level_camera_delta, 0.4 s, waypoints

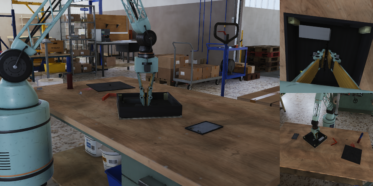R 33 375 1473, 0 100 0, 100 0 10, 12. Base. Camera 419, 0 22 98, 100 0 0

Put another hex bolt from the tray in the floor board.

R504463497500499500500 B500500500
